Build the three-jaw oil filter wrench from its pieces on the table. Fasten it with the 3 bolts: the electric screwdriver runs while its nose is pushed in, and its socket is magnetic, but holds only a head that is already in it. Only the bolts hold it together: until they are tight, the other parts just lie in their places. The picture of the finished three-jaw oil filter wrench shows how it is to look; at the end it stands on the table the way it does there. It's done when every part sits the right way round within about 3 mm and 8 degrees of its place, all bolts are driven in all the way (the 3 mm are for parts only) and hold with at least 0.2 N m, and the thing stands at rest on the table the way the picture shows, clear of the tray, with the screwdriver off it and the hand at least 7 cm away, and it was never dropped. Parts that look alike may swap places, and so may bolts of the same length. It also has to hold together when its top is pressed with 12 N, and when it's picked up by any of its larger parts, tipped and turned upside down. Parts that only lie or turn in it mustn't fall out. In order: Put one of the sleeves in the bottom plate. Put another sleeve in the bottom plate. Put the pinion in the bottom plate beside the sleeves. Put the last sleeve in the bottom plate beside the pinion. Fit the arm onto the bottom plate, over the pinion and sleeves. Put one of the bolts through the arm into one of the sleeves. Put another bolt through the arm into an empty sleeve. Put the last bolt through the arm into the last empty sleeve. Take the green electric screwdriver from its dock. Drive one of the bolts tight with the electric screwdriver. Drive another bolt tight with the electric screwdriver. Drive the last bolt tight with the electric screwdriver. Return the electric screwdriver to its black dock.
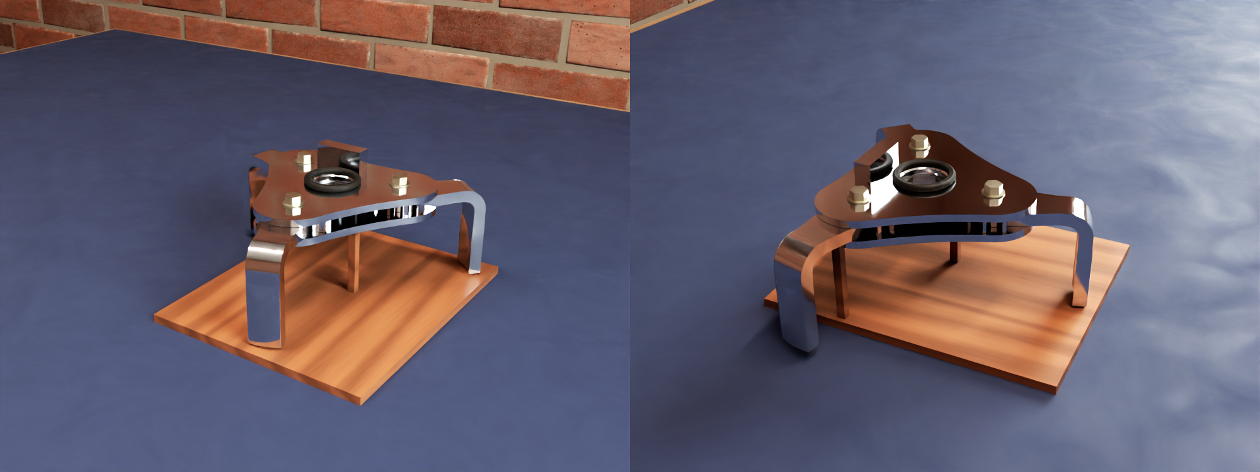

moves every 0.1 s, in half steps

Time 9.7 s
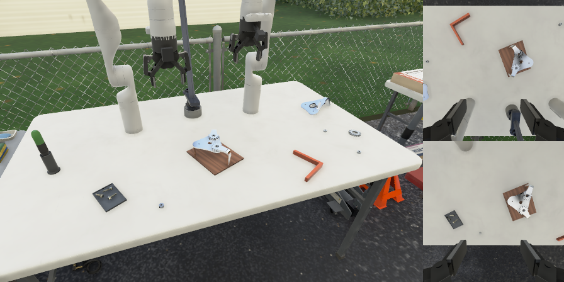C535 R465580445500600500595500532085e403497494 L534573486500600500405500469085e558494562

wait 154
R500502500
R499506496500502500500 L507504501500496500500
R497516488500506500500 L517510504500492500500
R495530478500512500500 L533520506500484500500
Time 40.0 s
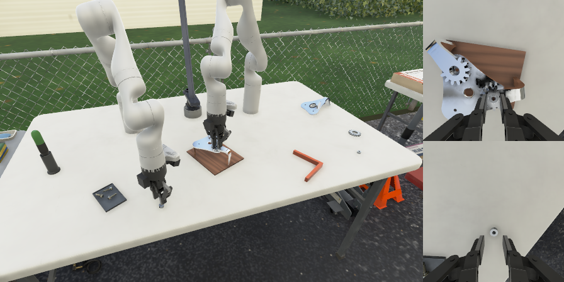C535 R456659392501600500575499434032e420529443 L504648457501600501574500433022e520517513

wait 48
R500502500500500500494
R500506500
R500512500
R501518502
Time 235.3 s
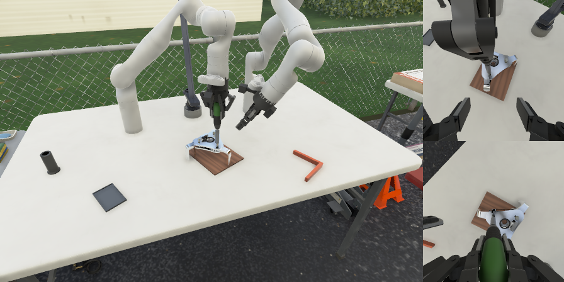C535 R503615457500600500407500536030e479534531 L527619449452584524545500589075e566519501

R501514497
R502514499
R501514502
hold
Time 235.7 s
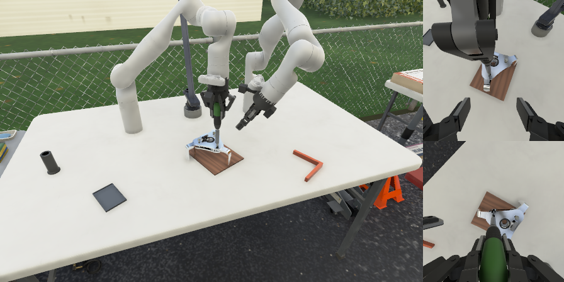C535 R503615457499600500407500537030e480534531 L527619449452584524545500589075e566519501

R499514503
R498514501
R496514501
R496514500
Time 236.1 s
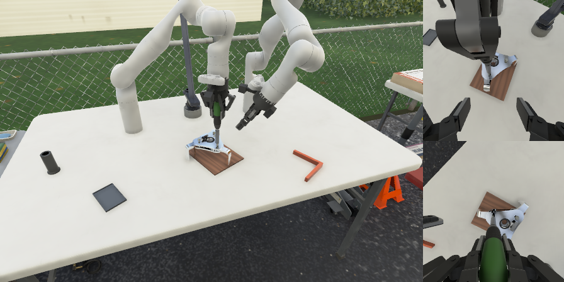C535 R503615457500600499407500536030e479533532 L527619449452584524545500589075e566519501

hold
R497516497
R497514497
R498514494499502503500
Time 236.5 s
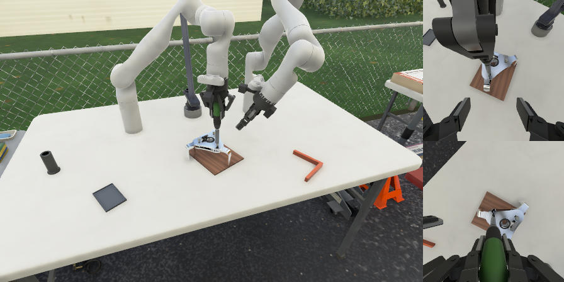C535 R503615457500600500407500536030e479533531 L527619449452584524545500589075e566519501

hold
R499514496
R499514498
hold
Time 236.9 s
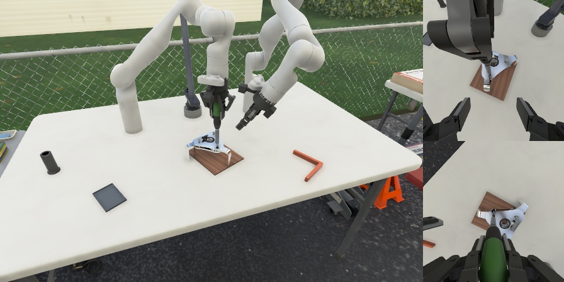C535 R503615457500600500407500537030e479533530 L527619449452584524545500589075e566519501

R500516500
hold
hold
hold
hold
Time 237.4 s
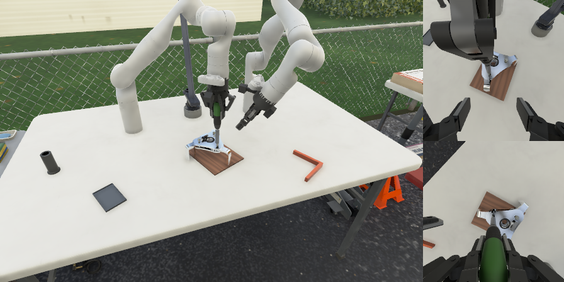C535 R503615457500600500407500537030e479533531 L527619449452584524545500589075e566519501

hold
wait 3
Re385376430
hold
hold
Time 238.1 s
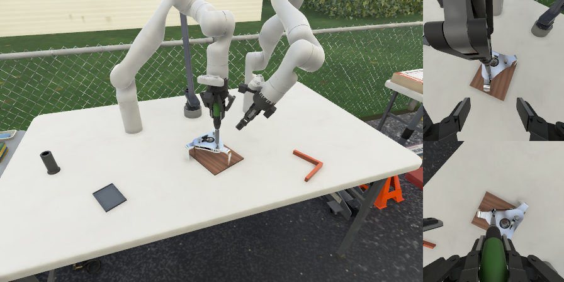C535 R503615457500600501407500538030e471524526 L527619449452584524545500589075e566519501

R501518497
R501520497
R499520498
R500518500
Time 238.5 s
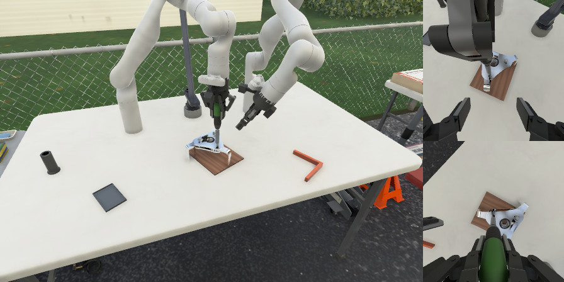C535 R503615457499600500407499537030e465518521 L527619449452584524545500589075e566519501

R501516502
R499516503
hold
R496516501
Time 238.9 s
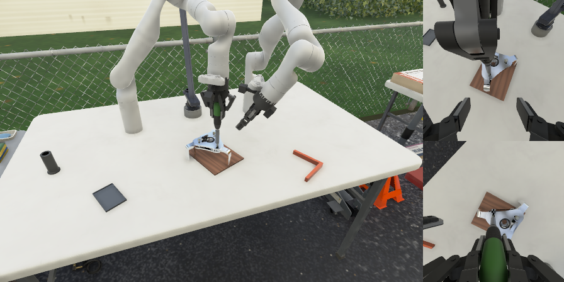C535 R503615457499600499407500537030e464517522 L527619449452584524545500589075e566519501

hold
R496516500
R496516500
R495516498
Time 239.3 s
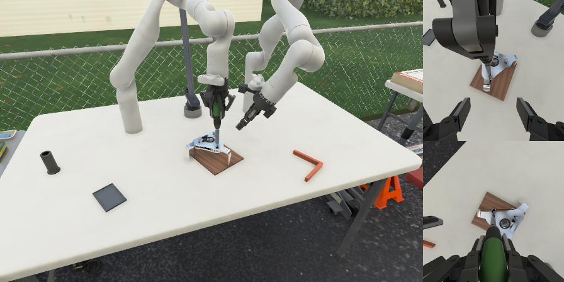C535 R503615457500600500407500537030e464517522 L527619449452584524545500589075e566519501

R497516497
hold
R499516496
R499516496
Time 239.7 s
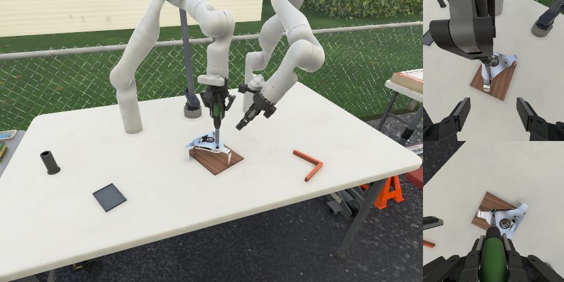C535 R503615457500600500407500537030e464517521 L527619449452584524545500589075e566519501

R500516496
R499516498
R498516501
hold
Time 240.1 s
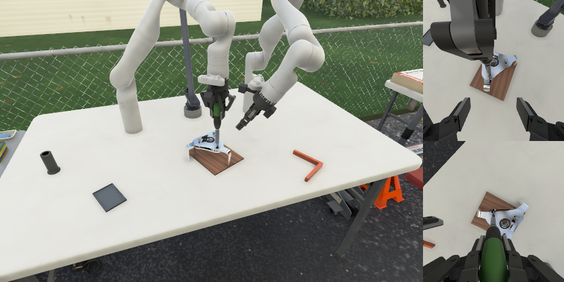C535 R503615457500600500407500537030e464517521 L527619449452584524545500589075e566519501

hold
hold
R499518498
hold
hold
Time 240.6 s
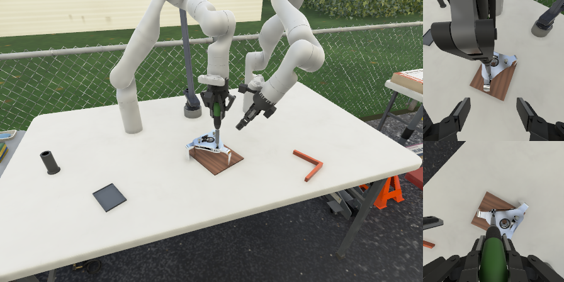C535 R503615457500600500407500537030e464517521 L527619449452584524545500589075e566519501

hold
hold
Re433452430
hold
R497518497
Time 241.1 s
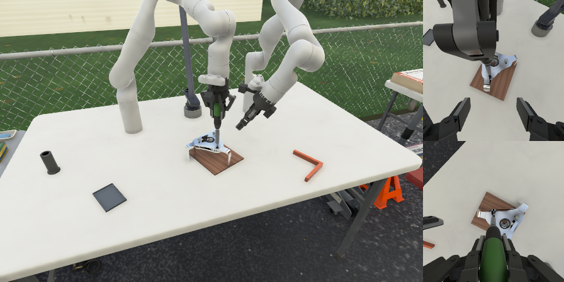C535 R503615457499600500407499537030e458513515 L527619449452584524545500589075e566519501

R499518496
hold
R501518497
R500516500
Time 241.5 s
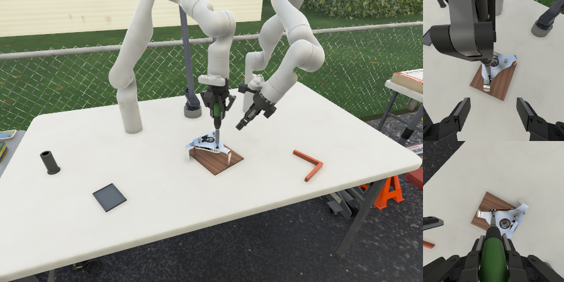C535 R504615457499600500407499537030e456511512 L527619449452584524545500589075e566519501

R501516502
R499516503
hold
R496516501
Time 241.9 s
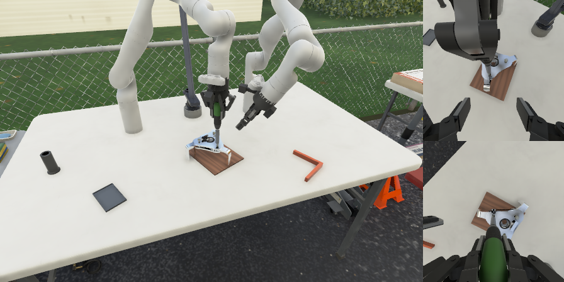C535 R503615457499600499407500537030e455511513 L527619449452584524545500589075e566519501

hold
R496518500
hold
R495516498
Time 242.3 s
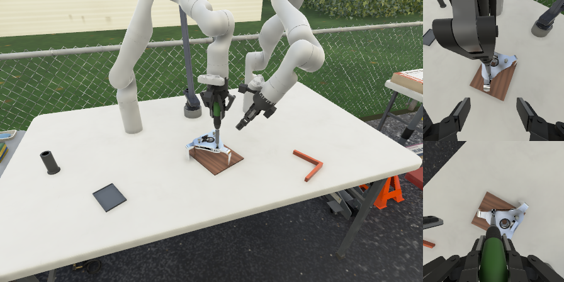C535 R503615457500600500407500537030e455510513 L527619449452584524545500589075e566519501

R497516497
hold
R499516496
R499516496
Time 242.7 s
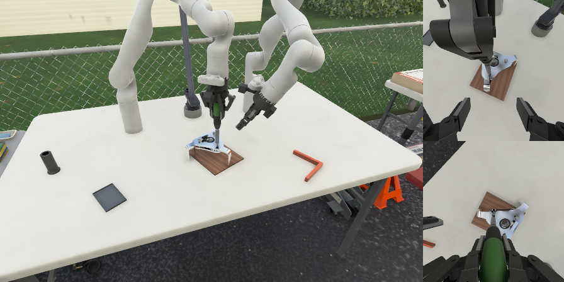C535 R503615457500600500407500537030e455511512 L527619449452584524545500589075e566519501

R500516496
R499516498
R498516501
hold
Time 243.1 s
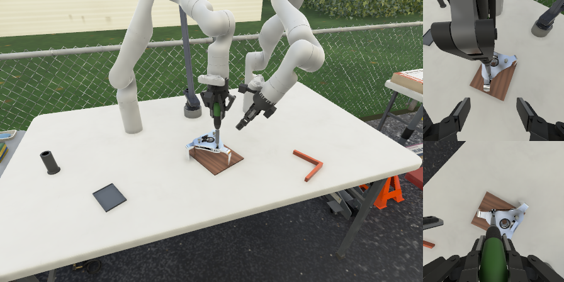C535 R503615457500600500407500537030e455511512 L527619449452584524545500589075e566519501

hold
hold
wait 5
Re465484450
R499518498
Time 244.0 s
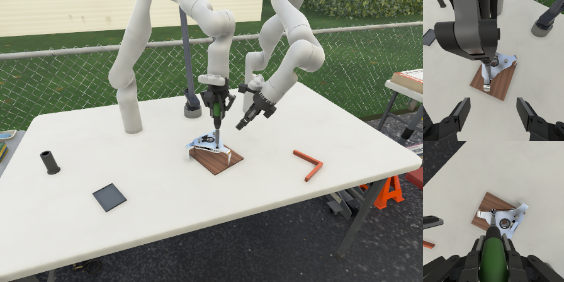C535 R504615457499600499407499537030e453510510 L527619449452584524545500589075e566519501

R499518496
R498518494
R499518496
R501516497
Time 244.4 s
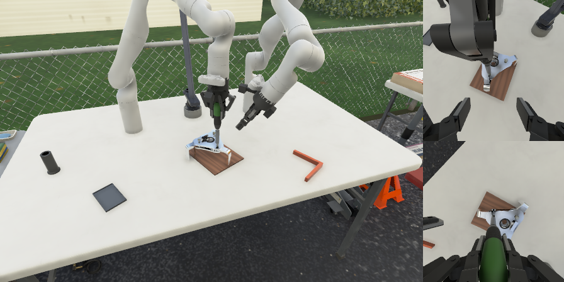C535 R503615457499600500407499537030e450508506 L527619449452584524545500589075e566519501

R500516500
hold
R499516503
R498516501
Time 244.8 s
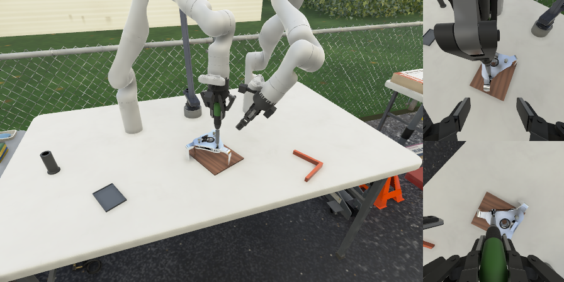C535 R504615457499600499407499537030e450508506 L527619449452584524545500589075e566519501

R496516501
hold
R496516500
R495516498
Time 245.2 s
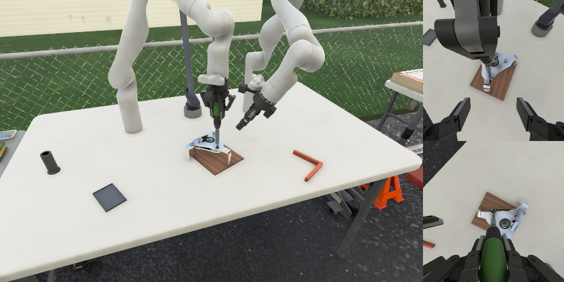C535 R503615457500600499407500537030e450508506 L527619449452584524545500589075e566519501

hold
R496516495
hold
R499518496
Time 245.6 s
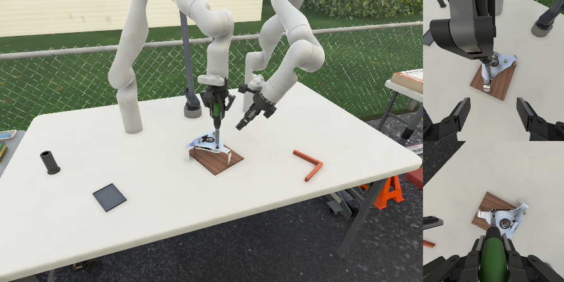C535 R503615457500600500407500537030e449508506 L527619449452584524545500589075e566519501

R500518496
hold
R497518499
hold
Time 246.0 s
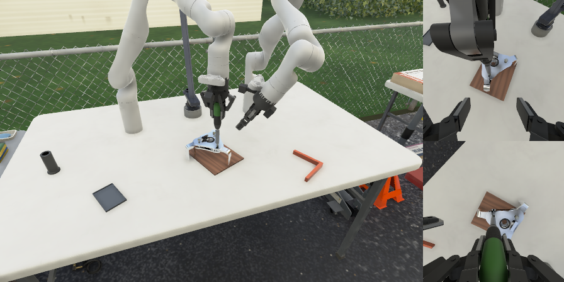C535 R503615457500600500407500537030e450508506 L527619449452584524545500589075e566519501

hold
hold
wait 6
Re482494466
hold
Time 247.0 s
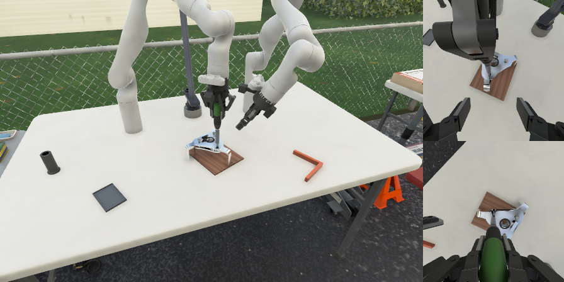C535 R503615457499600499407500537030e448508504 L527619449452584524545500589075e566519501

R499516496
hold
R501518497
hold
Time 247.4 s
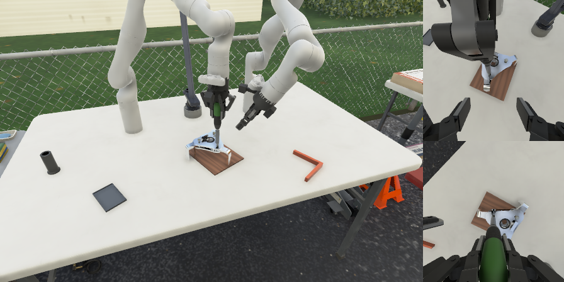C535 R504615457499600500407499537030e447507502 L527619449452584524545500589075e566519501

R500518500
hold
R498516501
R498518501
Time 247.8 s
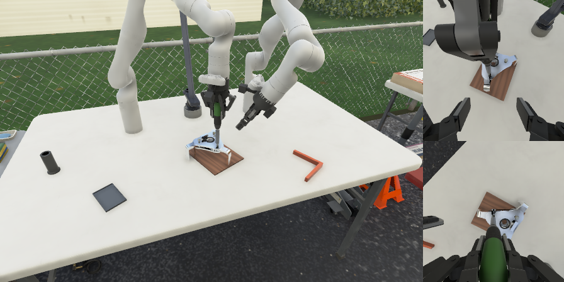C535 R504615457499600499407499537030e447507502 L527619449452584524545500589075e566519501

R496518501
hold
R496518500
R495518498
